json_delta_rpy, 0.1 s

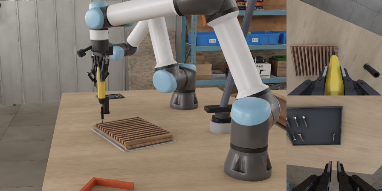R 497 -750 74, 6 -30 -95, 98 20 0, 12. L 505 -90 240, 0 -1 -100, 37 -93 0, 29. Camera 569 1569 539, -14 -96 -23, -99 15 0

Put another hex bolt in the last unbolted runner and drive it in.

{"left": {"position": {"x": 0.0, "y": 0.3, "z": -0.5}, "grip": 0.23}}
